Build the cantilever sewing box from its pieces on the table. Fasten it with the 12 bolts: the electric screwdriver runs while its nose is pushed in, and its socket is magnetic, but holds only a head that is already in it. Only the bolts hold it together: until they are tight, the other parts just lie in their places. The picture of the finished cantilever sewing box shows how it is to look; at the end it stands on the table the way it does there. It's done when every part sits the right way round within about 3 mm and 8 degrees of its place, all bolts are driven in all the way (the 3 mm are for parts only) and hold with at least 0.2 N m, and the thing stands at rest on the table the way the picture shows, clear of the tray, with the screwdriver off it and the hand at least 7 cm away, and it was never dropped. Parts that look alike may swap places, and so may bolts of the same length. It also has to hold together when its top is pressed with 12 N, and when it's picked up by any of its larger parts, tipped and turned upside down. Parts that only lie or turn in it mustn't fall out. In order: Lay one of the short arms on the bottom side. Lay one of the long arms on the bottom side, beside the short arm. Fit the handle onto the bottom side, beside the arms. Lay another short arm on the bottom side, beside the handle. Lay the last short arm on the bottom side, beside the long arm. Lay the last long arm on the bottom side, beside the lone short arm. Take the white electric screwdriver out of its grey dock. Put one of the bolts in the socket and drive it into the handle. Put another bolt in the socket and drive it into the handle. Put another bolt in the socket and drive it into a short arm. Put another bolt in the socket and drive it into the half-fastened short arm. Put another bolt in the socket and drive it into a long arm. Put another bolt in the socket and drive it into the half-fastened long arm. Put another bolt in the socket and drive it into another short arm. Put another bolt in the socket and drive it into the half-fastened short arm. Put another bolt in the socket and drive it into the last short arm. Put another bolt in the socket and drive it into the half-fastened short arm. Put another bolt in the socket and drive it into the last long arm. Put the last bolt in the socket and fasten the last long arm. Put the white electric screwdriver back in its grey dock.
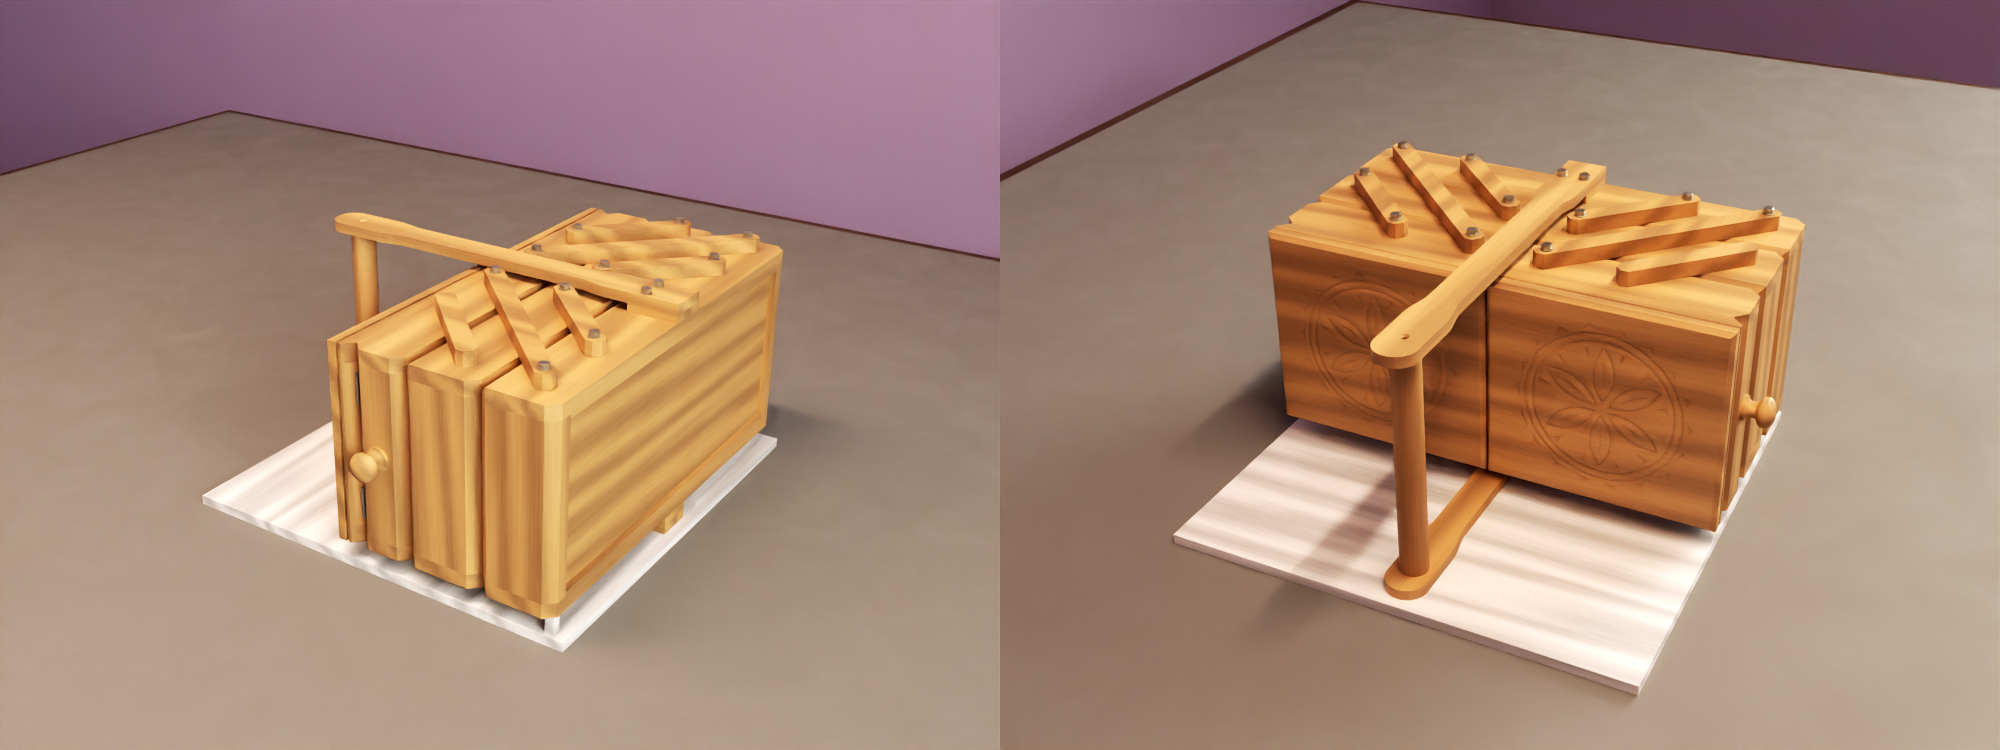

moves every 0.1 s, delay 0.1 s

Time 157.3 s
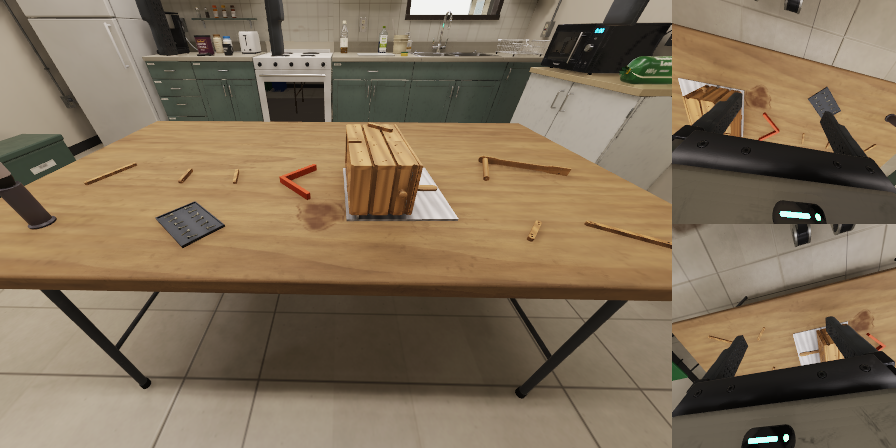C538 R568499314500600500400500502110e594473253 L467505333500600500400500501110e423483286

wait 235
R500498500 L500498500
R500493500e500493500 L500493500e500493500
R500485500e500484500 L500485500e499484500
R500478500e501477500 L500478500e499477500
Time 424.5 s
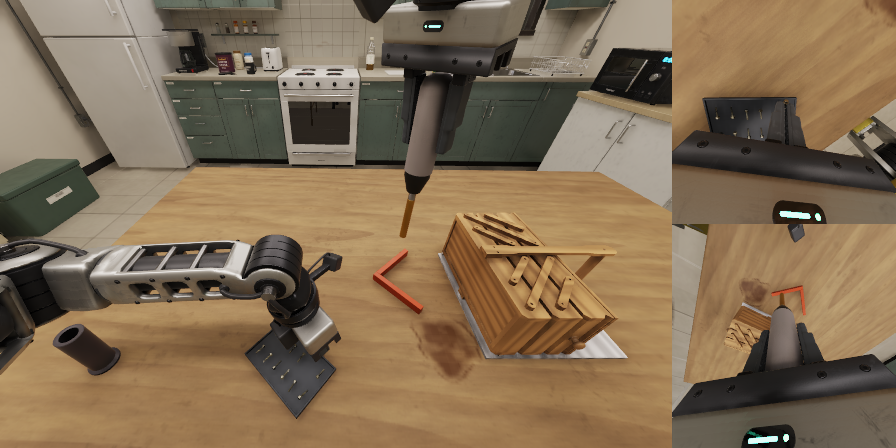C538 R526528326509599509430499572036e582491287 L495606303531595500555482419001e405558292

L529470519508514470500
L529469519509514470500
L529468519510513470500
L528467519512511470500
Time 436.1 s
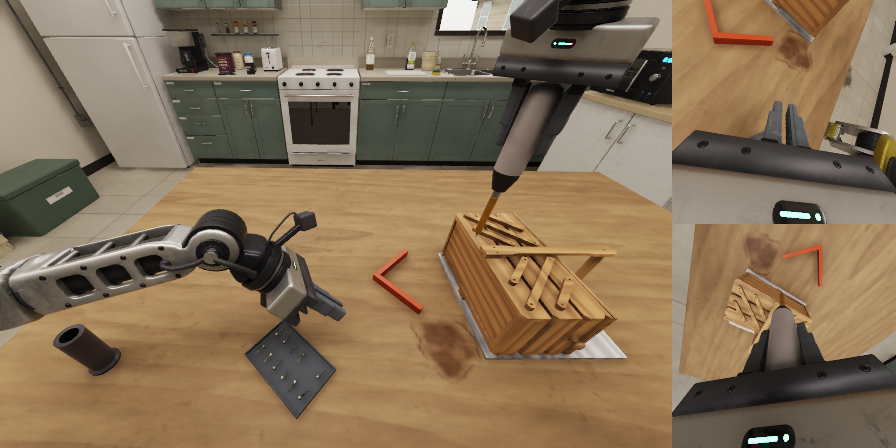C538 R565532334509599509430499572035e605500275 L497593304561579500536472411007e394556285

R528509504 L470529474492484530500
R518510503 L471527475494484529500
R508510502 L474526477496485526500
R503508500 L478525480497487522500
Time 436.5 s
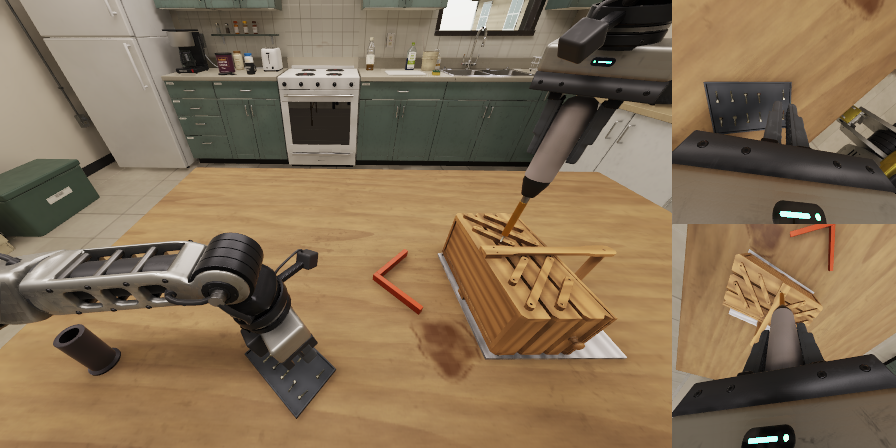C538 R576536335509599509431500572035e609503273 L484605294523597501565486425007e401556290

R500504499 L483523484498491517500
R500501500 L489520490499494511500
L495516495500497506500
L498512497
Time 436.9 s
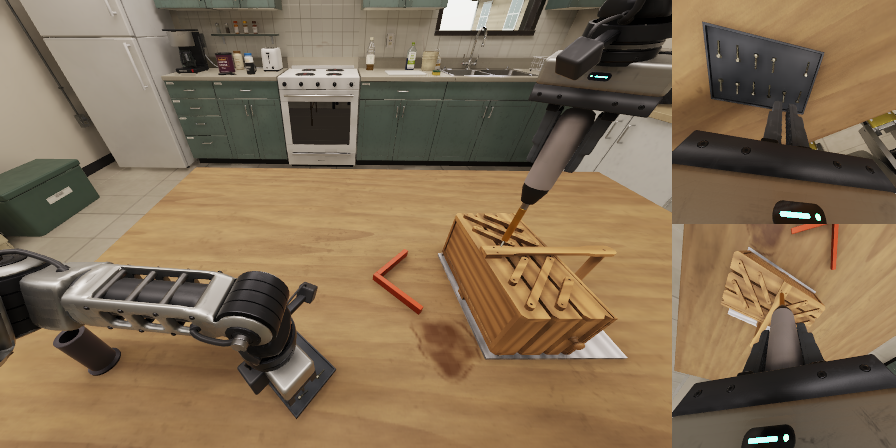C538 R576538335509599509430500572035e610504272 L478615288501600500575499434007e405560292

L499507499
hold
hold
hold
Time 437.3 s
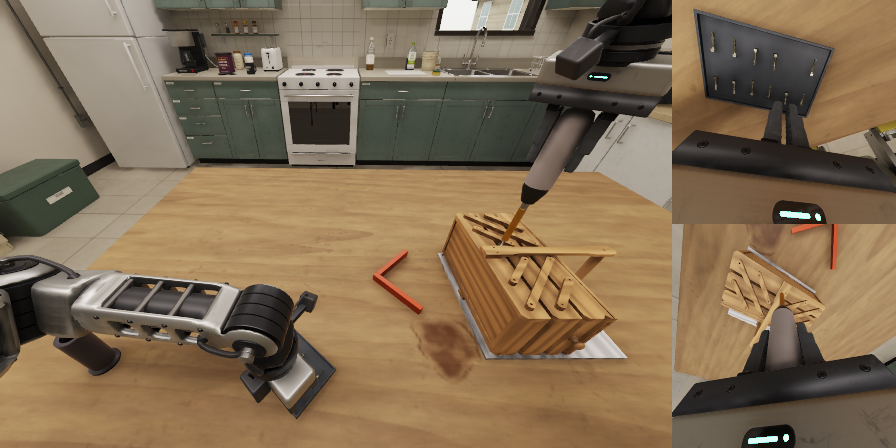C538 R576538336509599509430500572035e610504273 L477617287500600500575500434007e405561291

L500500500
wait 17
R500500499 L501501500
R500501499 L501501501
R500502500 L502502501
R499503500 L502503502
R499504499 L502504501
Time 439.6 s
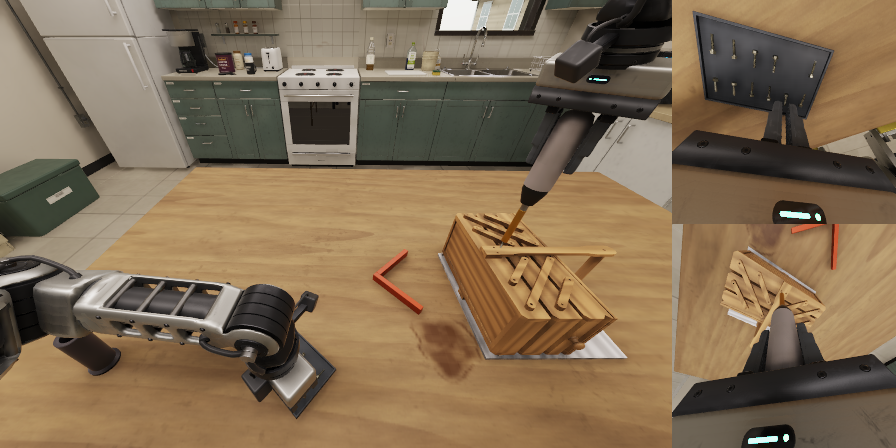C538 R576539335509599509430500572035e610504272 L478618288500600500575500434007e406561291

R500504499 L501504501
R500503499 L500504500
L500504500
R499500499 L500504500
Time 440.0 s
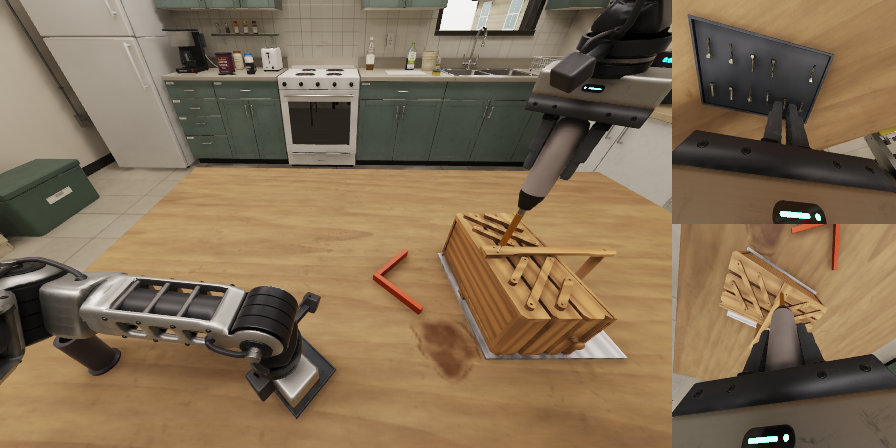C538 R576541335509599509430500572035e611505272 L478620288500600500575500434007e406562291

R500501500
R500501500 L500501500
R500500500 L500500500500500500493
R500500500
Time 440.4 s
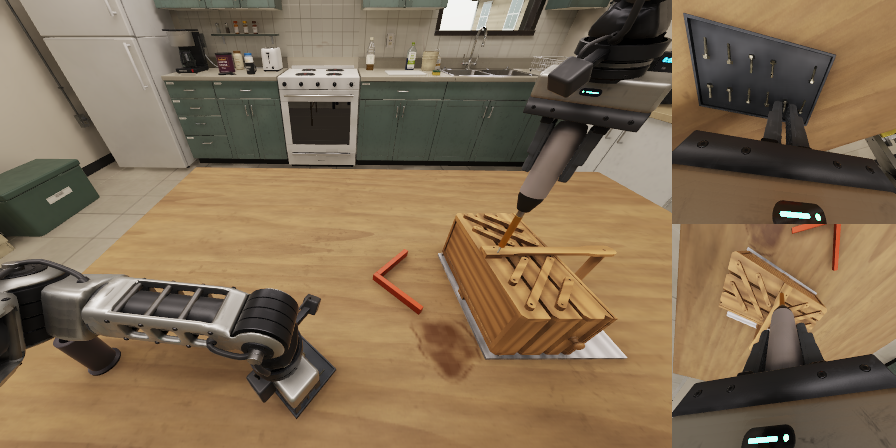C538 R576542335509599509430500572035e611505272 L479621288500600500575500434007e406562291

R500501499
R500501499
R500500500
hold
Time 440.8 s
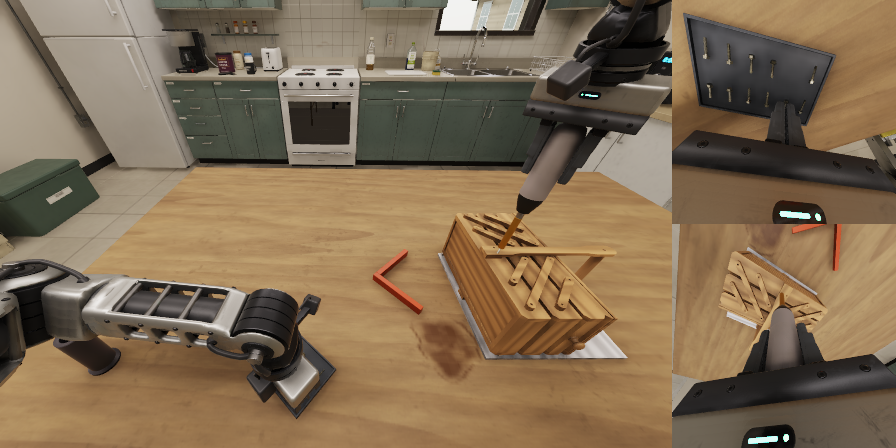C538 R576543335509599509430500572035e611506272 L479620288500600500575500434001e406562291

R499499500
hold
hold
R500499500
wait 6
R500501499 L500499500
R500502499 L500496500e500495502
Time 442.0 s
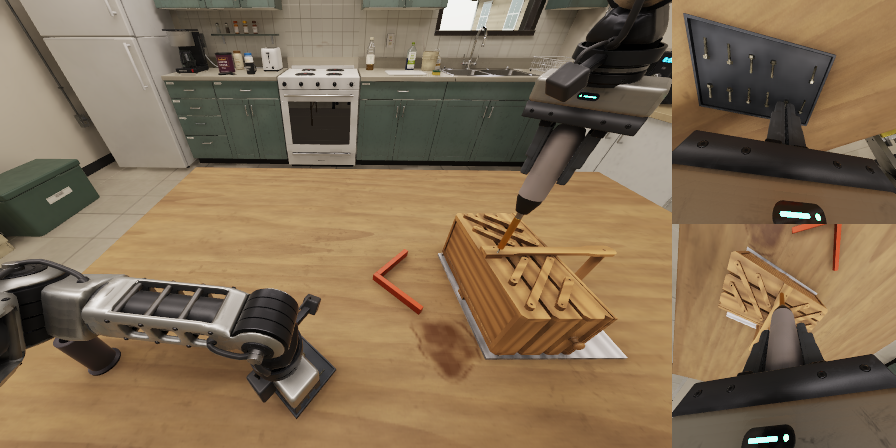C538 R576543335509599509430500572035e611506272 L479620288500600500575500434001e406562291

R500504500 L501492501500500499500
R500504500 L505487503500502496500
R500504500 L510482507500505491500
R500504500 L516478512501508486500
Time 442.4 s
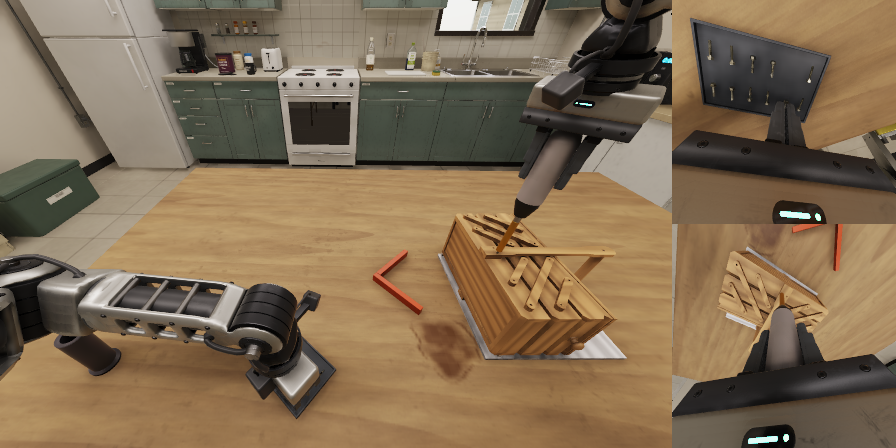C538 R576545335509599509430500572035e611507272 L480617289504600500574497433001e405559292

L523476517502511481500
L529474520503514476500
R500503500 L532472523504516473500
L533471525506516471500
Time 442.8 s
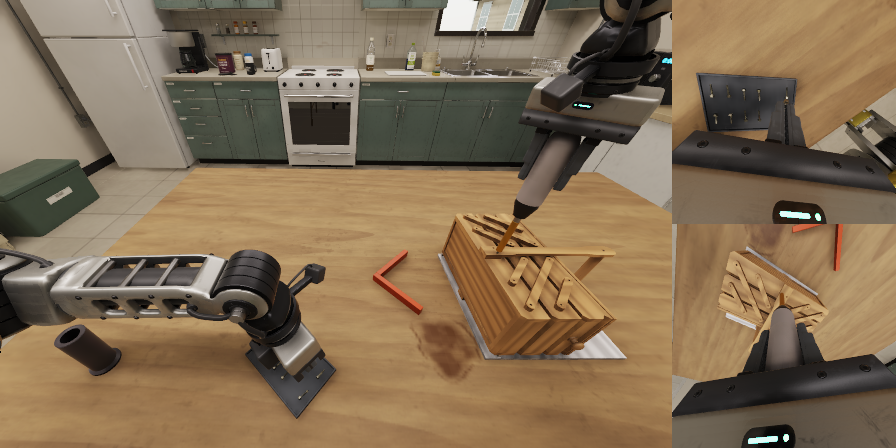C538 R576545335509599509430500572035e611507272 L490606297533594500557480421001e400557289

L534470525508515470500
L533470525510514470500
L533469524511513469500
R500503500 L533468525513511469500
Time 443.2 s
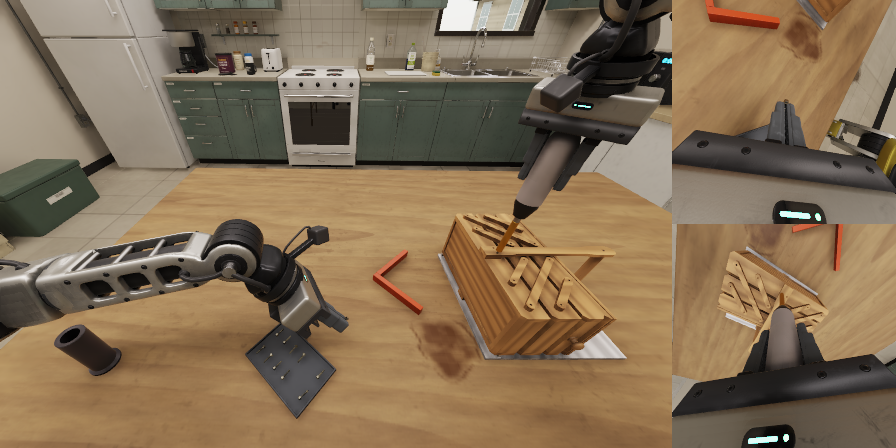C538 R576545335509599509430500572035e611507272 L504593308570572499527473408001e398560286

L532468525514510470500
L530469524515508472500
L527470523514506473500
R500503500 L522473520513504476500
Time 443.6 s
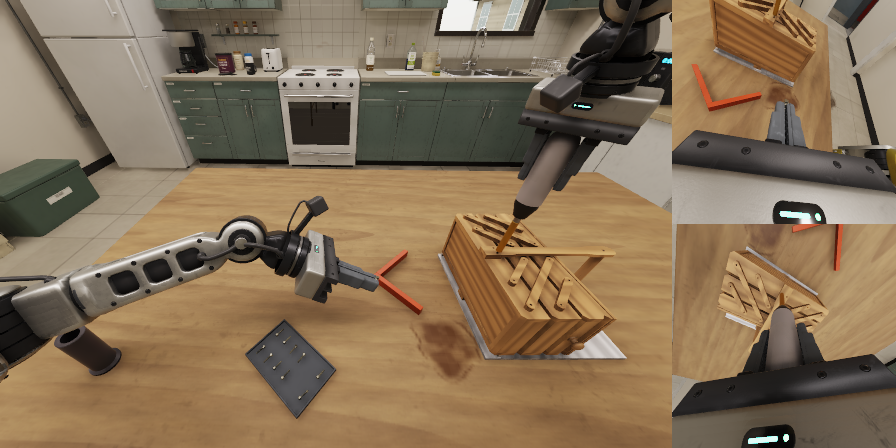C538 R576545335509599509430500572035e611507272 L517580318593537499505486401001e404570285

L517479515511503481500
L512486510508502487500
R500503500 L507493505504501493500
L503497502
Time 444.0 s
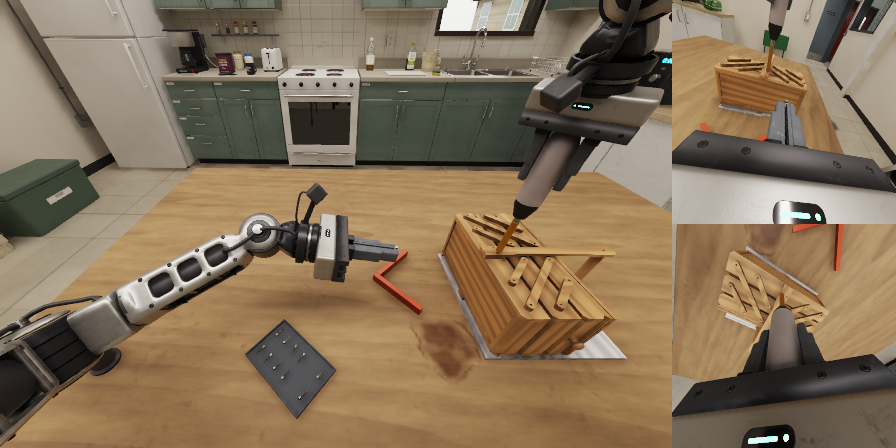C538 R576545335509599509430500572035e611507272 L524572324599513499499499400001e412578283

R500503500
L501499500500500500500
L500500500
R500504500 L500500500
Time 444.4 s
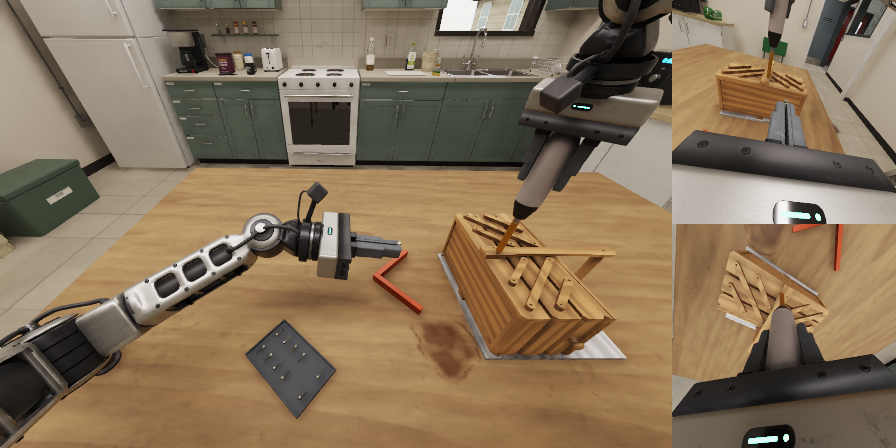C538 R576546335509599509430500572035e611507272 L524571324599512499499500400001e412579284

hold
hold
hold
hold
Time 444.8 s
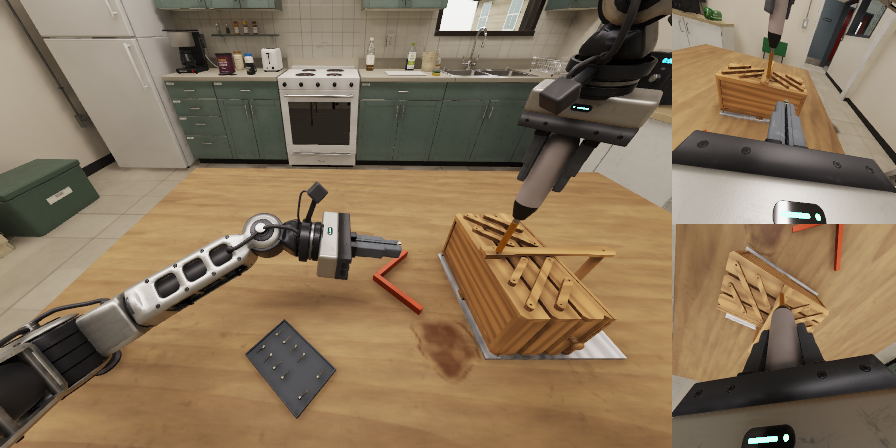C538 R576546335509599509430500572035e612507272 L524571324599512499499500400001e412579284

hold
hold
hold
hold
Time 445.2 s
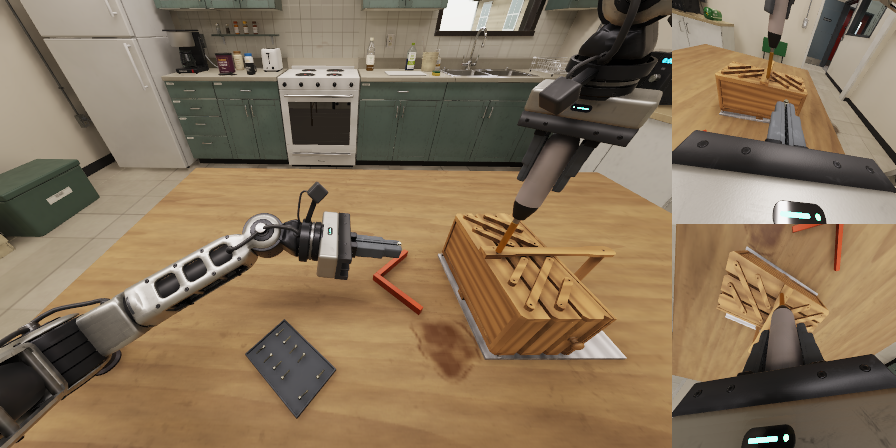C538 R576546335509599509430500572035e612507272 L524571324599512499499500400001e412579284

R500503500
hold
R500504500
hold
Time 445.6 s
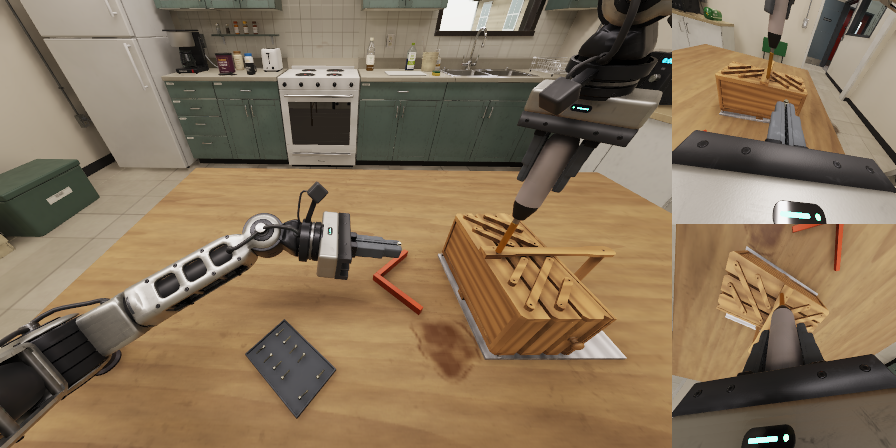C538 R576546335509599509430500572035e612507272 L524571324599512499499500400001e412579284

hold
hold
hold
hold
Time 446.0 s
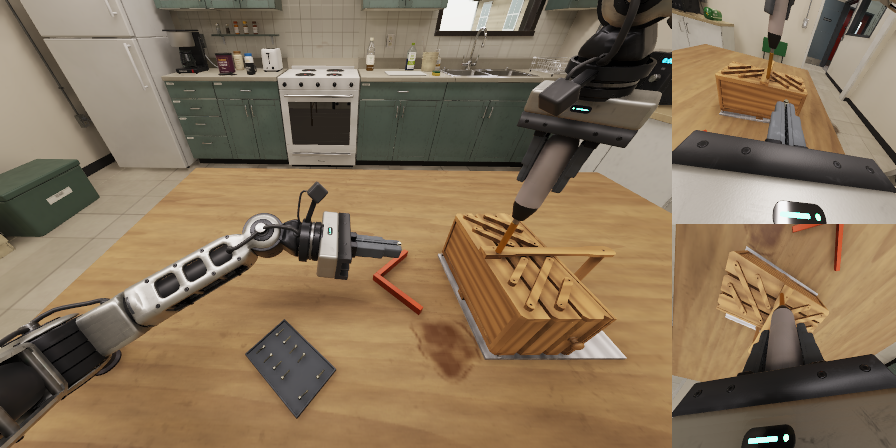C538 R576546335509599509430500572035e612507272 L524571324599512499499500400001e412579284

hold
hold
hold
hold
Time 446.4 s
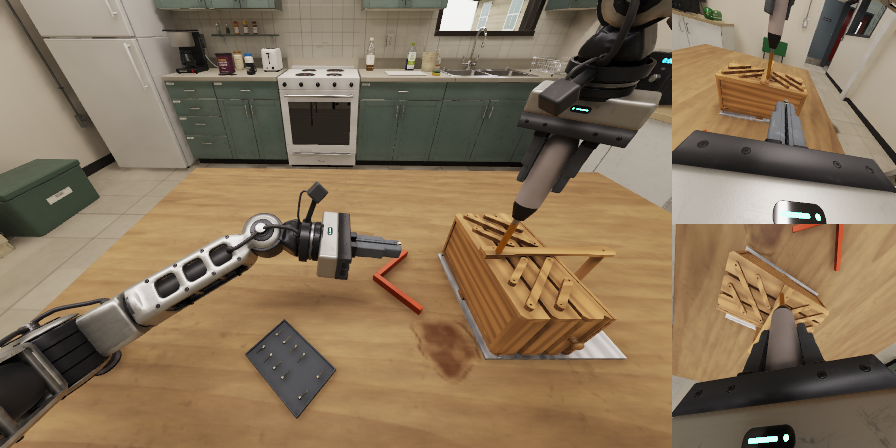C538 R576546335509599509430500572035e612507272 L524571324599512499499500400001e412579284

R500504500
hold
hold
hold
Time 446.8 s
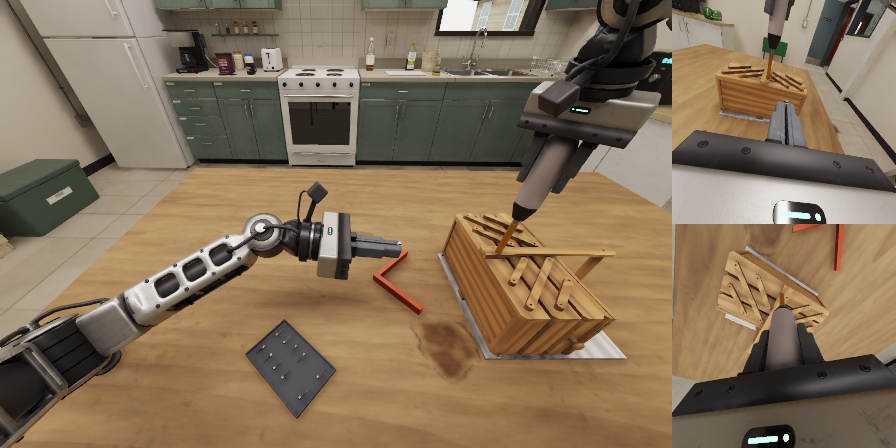C538 R576546335509599509430500572035e612507272 L524571324599512499499500400001e412579284

hold
hold
hold
hold
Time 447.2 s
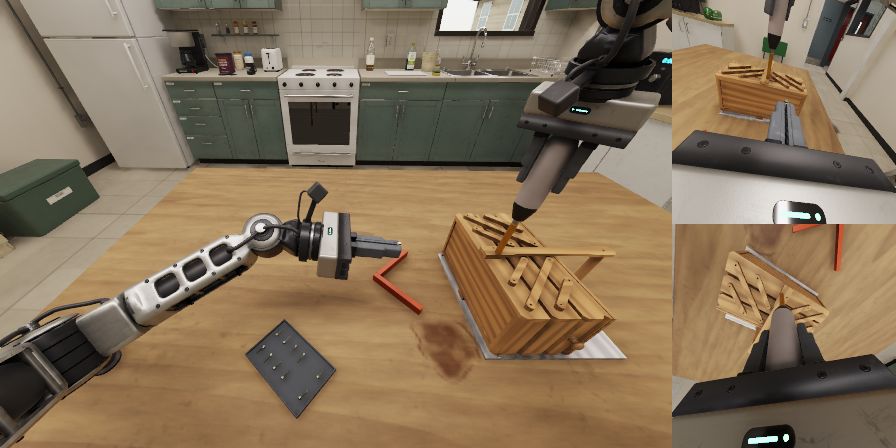C538 R576547335509599509430500572035e612507272 L524571324599512499499500400001e412579284

hold
hold
hold
R500504500
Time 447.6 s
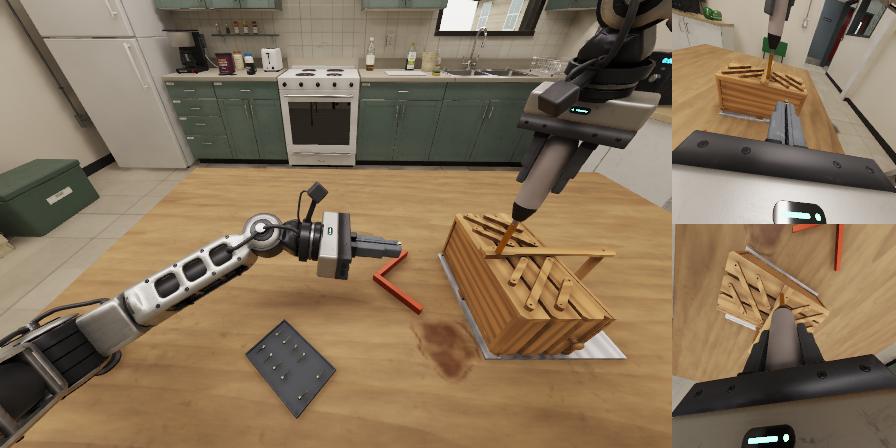C538 R576547335509599509430500572035e612507272 L524571324599512499499500400001e412579284

hold
hold
hold
hold
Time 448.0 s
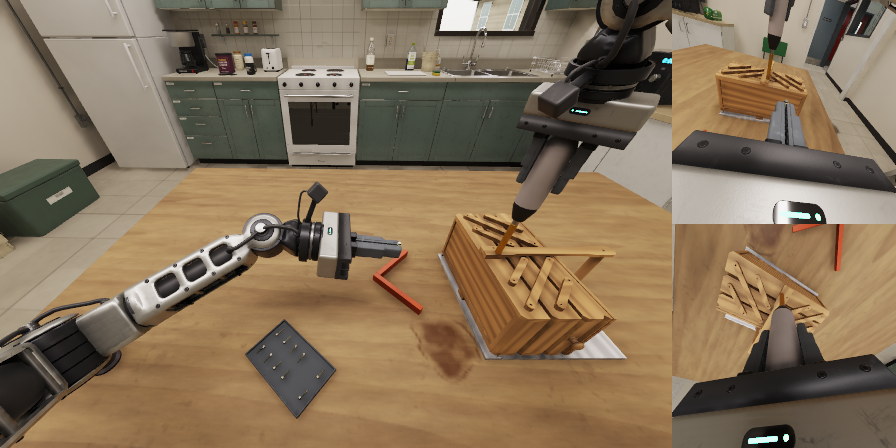C538 R576547335509599509430500572035e612507272 L524571324599512499499500400001e412579284

hold
hold
hold
hold
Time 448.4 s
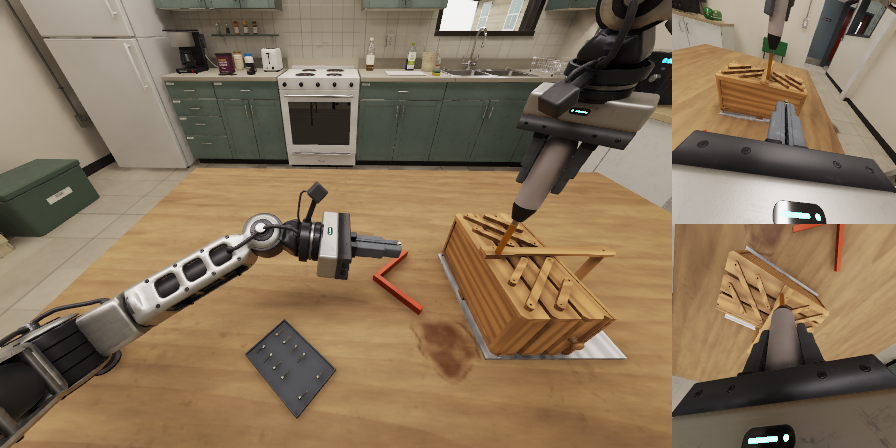C538 R576547335509599509430500571035e612508272 L524571324599512499499500400001e412579284

R500504500
hold
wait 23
R500502500
R500500500
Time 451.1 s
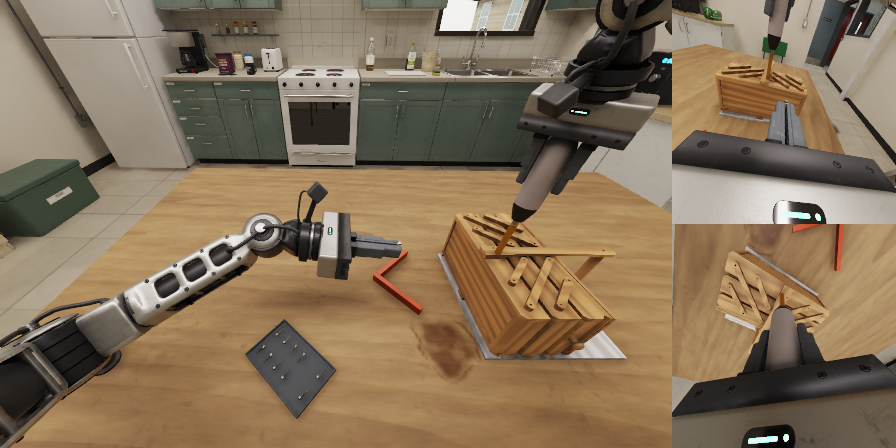C538 R576547335509599509430500572035e612508272 L524571324599512499499500400001e412579284

R500498500
R499496500
R497492499
R495485499
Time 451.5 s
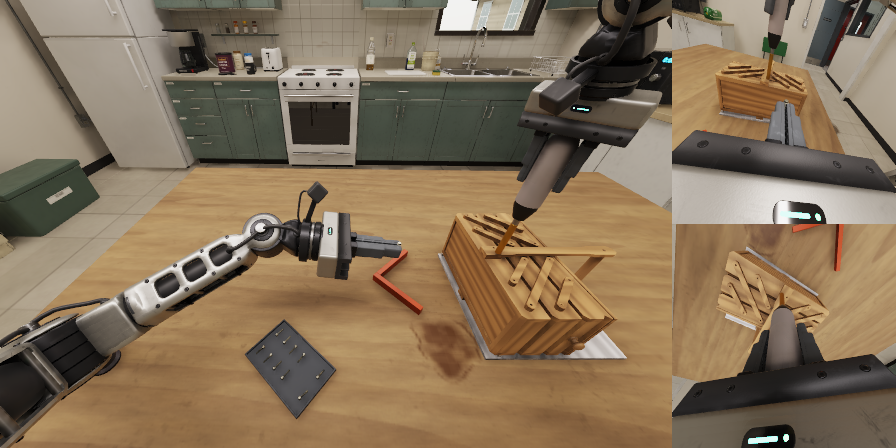C538 R576546335509599509430500572035e611507272 L524571324599512499499499400001e412578283

R488480497
R481478497e489486504
R473477495
R466477494
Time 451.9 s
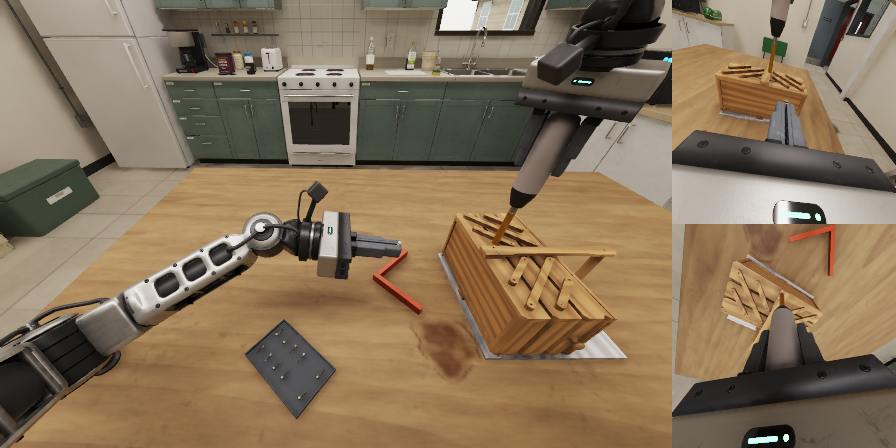C538 R568537334509599509430500572035e607501274 L524571324599512499499500400001e412578284

R459480493
R456485492
R453490492e475484512
R452493492
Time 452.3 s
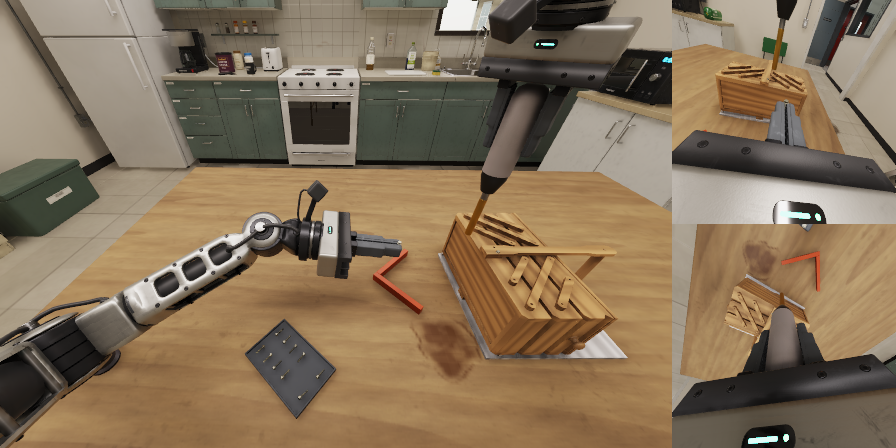C538 R550530330509599509430500572035e598495279 L524571324599512499499500400001e412578284

R453494491
R455494491
R461495493
R470496495e478491506
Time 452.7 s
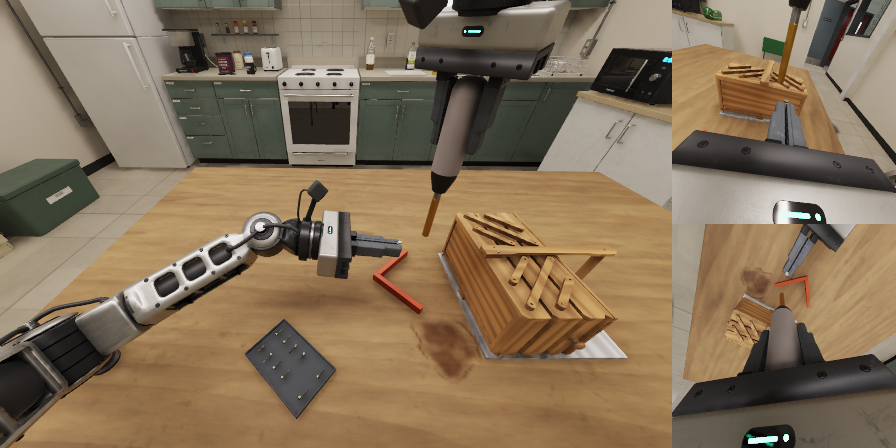C538 R531528327509599509430500572035e586490284 L524570324599512499499500400001e412578284

R480498496
R490498498500500500500
R496499499
hold
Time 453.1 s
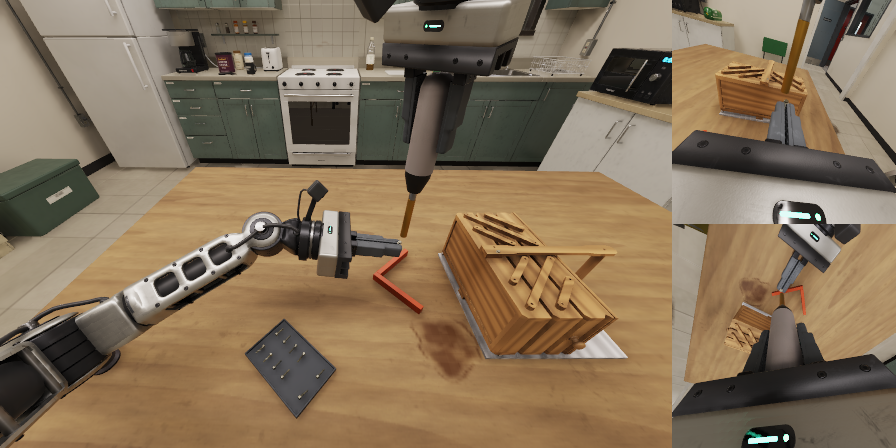C538 R526528326509599509431500572035e582488285 L524570324599512499499500400001e412578284

hold
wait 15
L501499500
L501498501
L502497502
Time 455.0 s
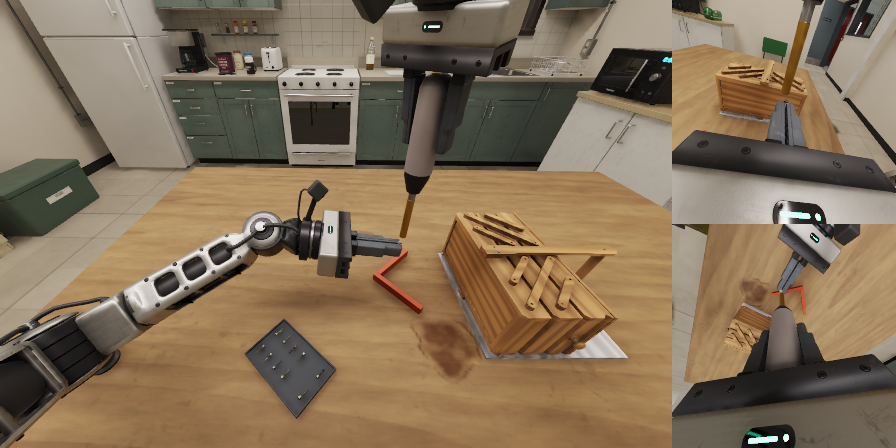C538 R526528326509599509431500572035e582489285 L525570324599512499499500400001e412578284

L502495502
L502494502
L501494501
L500495500
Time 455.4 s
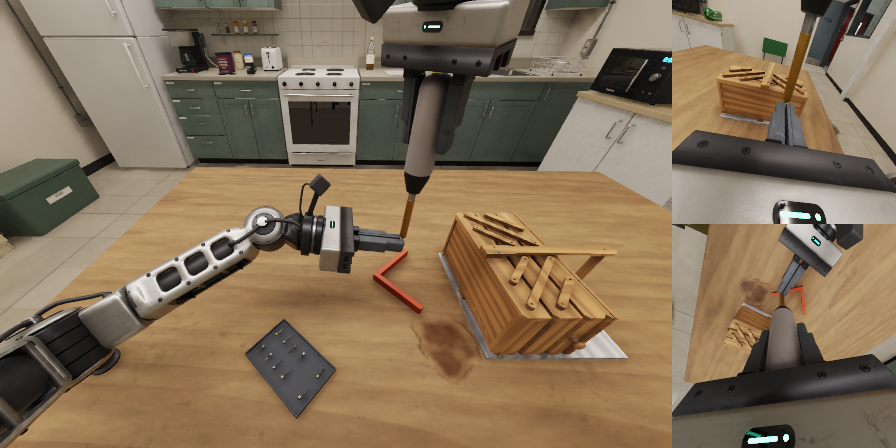C538 R526528326509599509431500572035e582489285 L525568325599512499499499400001e413577285

L500493500
L500493500
L500493500
L500494500
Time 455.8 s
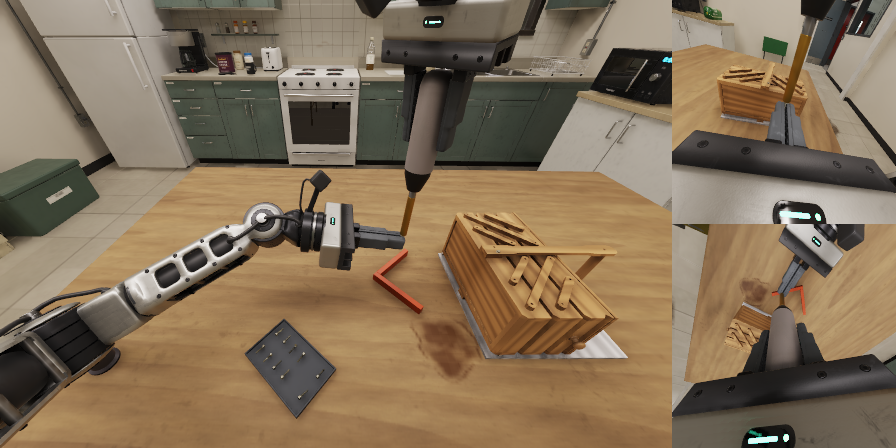C538 R526527326509599509430500572035e582488285 L525567325599513499499499400001e413576286

R500502500
L500497500
L500498500
L500500499
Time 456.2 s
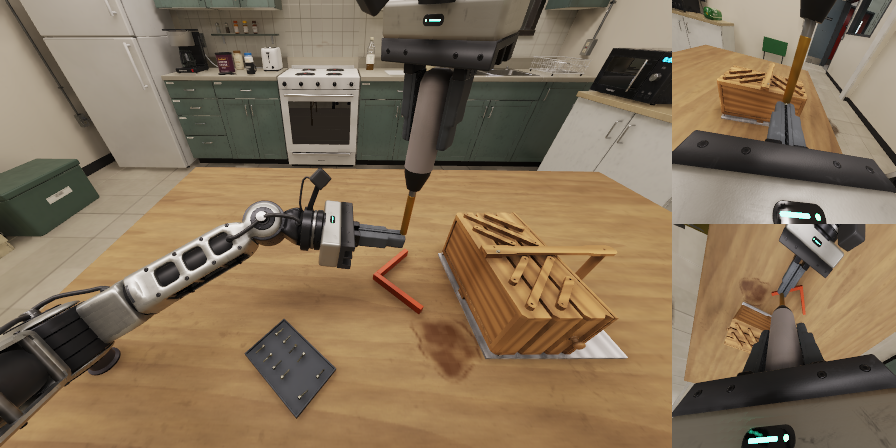C538 R526527326509599509430500572035e582488285 L525566325599512499499500400001e413576286

L500501499
L500501500
L500500500
hold
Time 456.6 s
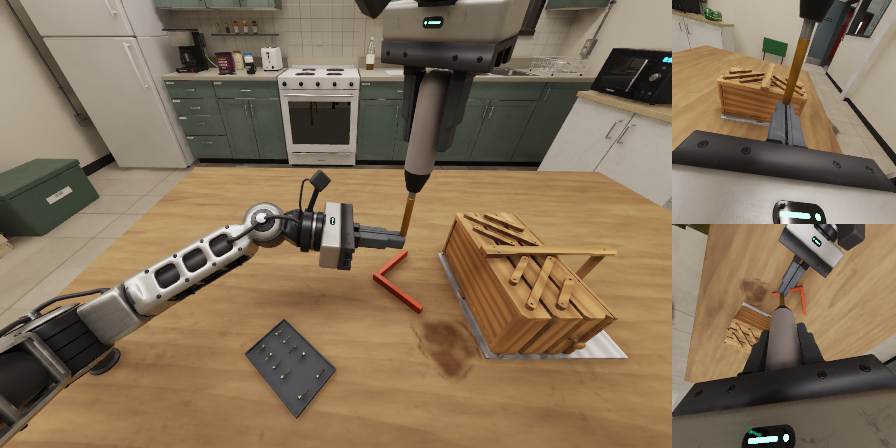C538 R526527326509599509430500572035e582488285 L525567325599512499499500400001e413576286

hold
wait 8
L500499500500500499514
L500499500500500499508
hold
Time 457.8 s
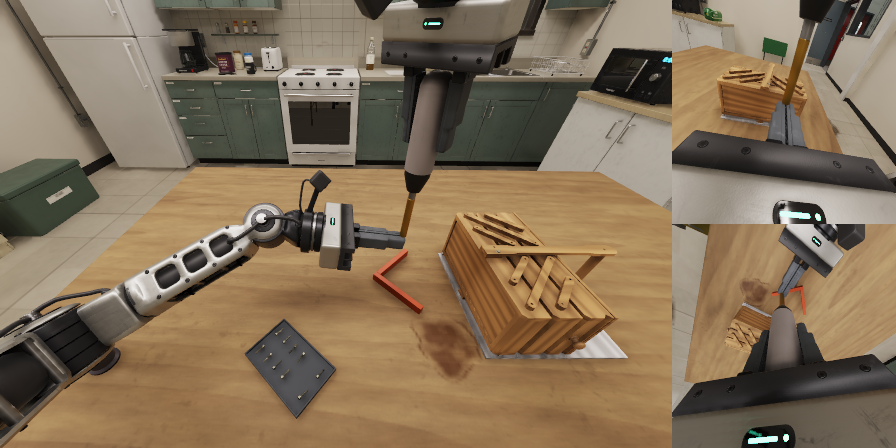C538 R526528326509599508431500572035e582489285 L525566325599511499499500400015e413576286

hold
hold
L500502500
hold
L498503499
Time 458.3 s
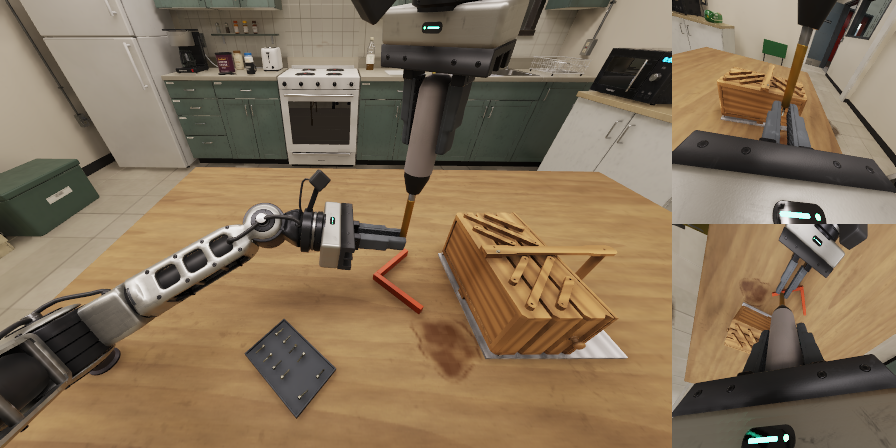C538 R526528326509599509431500572035e582489285 L525566325599511499499500400010e413577286

L495504499
R502498500 L489506499499500502500
R506498501 L484508498498500504500
R513499503 L480510495496499508500
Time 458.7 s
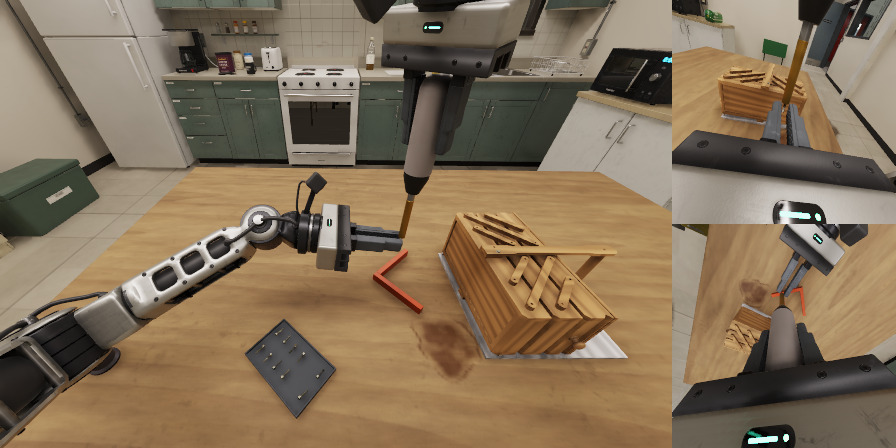C538 R526528326509599509431500572035e582489285 L522568325599513499499499400007e410576284

R521500505 L477515492492498514500
R532502508 L476521489489496520500
R541503510 L476525485486495524500
R547503511e527509488 L477529483485493527500
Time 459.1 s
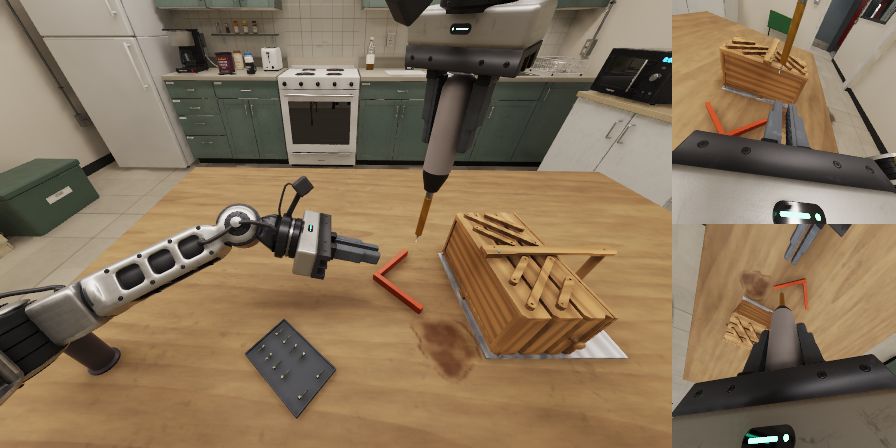C538 R537529329509599509430500572035e591492283 L513575321594535500505486401007e399566284

R549503511 L476531483485491529500
R549502512 L475531483486489529500
R549503512 L474530484487488528500
R546505511 L474529484488487528500
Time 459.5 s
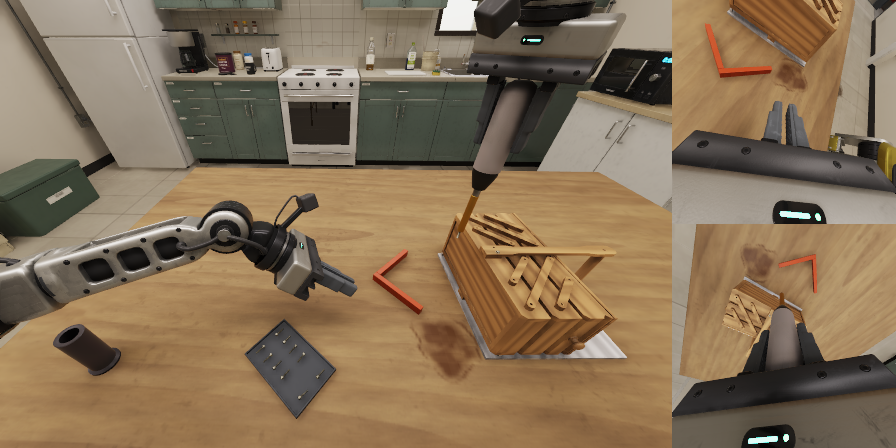C538 R560531335509599509430500572035e601498278 L501590313569573500531471409007e396555286

R542506510 L473528483489486529500
R532508508e511507493 L473528482491484529500
R522510506 L473527483493483529500
R512511504 L474526483495484527500
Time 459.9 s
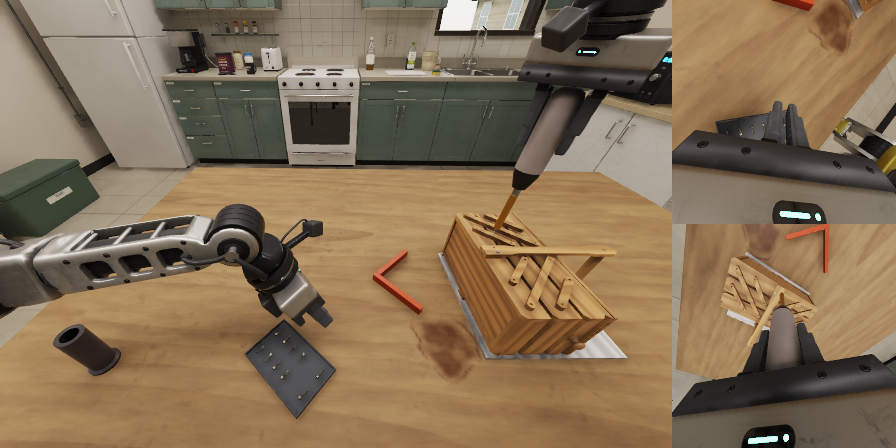C538 R574534338509599509431500572035e606502275 L491601306538593500557477422007e400552291

R505510502 L475525484497485525500
R501507500 L480524487498488520500e516501510
L486522491499491514500
R500500500 L492519495499495508500
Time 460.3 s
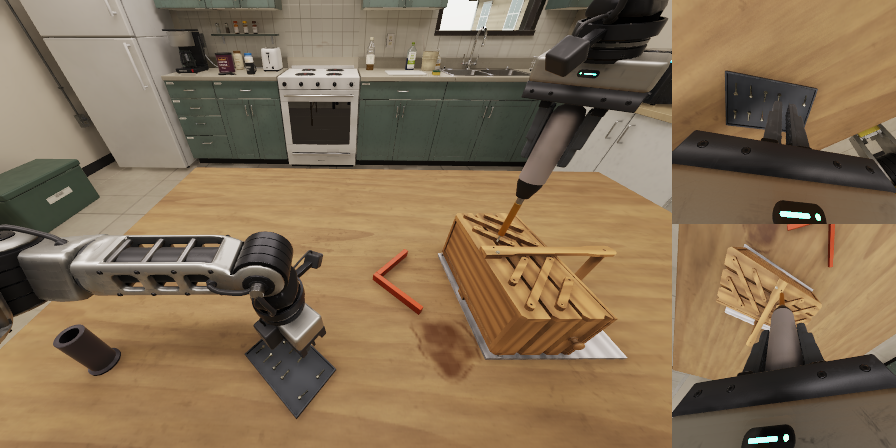C538 R576538339509599509430500572035e608503275 L481611300506600500577496436007e407553295

L496515496499498504500
L499509499500499502500
L500504500
hold
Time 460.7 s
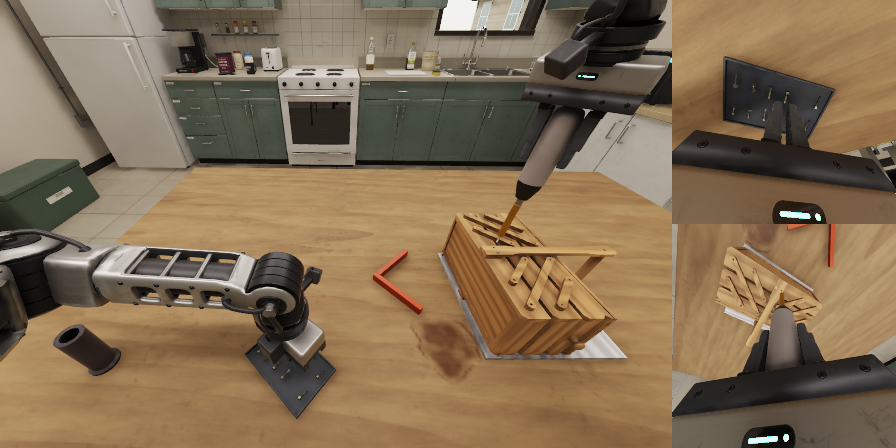C538 R576539339509599509431500572035e608503275 L480617299500600500579500439007e408555296

L500501500
hold
hold
hold
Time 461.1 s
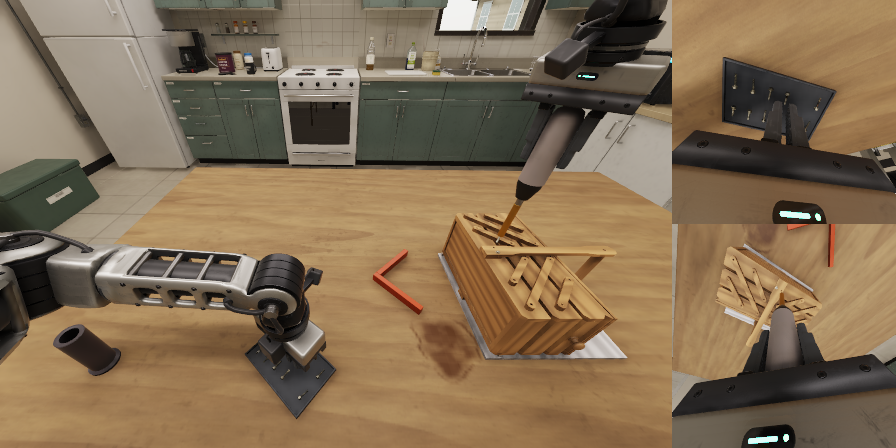C538 R576539339509599509430500572035e608503275 L480617299500600500579500439007e408555296

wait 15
R499500499 L501501500
R499501499 L501502501
R500502500 L502503502
R501503500 L502503502
R500504499 L501503502
